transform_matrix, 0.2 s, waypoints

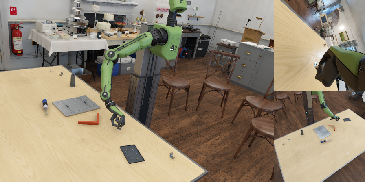R 295 -575 804, 45 -36 -82, 76 63 14, 0, tips 17 38 106, 19 50 108, 6 45 63, -10 43 56. Base. Camera 1304 -1418 1657, -66 63 -40, 63 76 15
matrix: -0.467 0.761 0.449 0.295 0.683 0.634 -0.364 -0.575 -0.562 0.137 -0.816 0.804; gripper: 0.000; thumb: 0.017 0.038 0.106; index: 0.019 0.050 0.108; middle: 0.006 0.045 0.063; ring: -0.010 0.043 0.056
base: 0.000 0.000 0.000

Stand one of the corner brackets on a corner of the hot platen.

matrix: -0.467 0.762 0.449 0.294 0.682 0.634 -0.364 -0.574 -0.562 0.136 -0.816 0.832; thumb: 0.019 0.048 0.101; index: 0.021 0.041 0.102; ring: -0.010 0.042 0.056
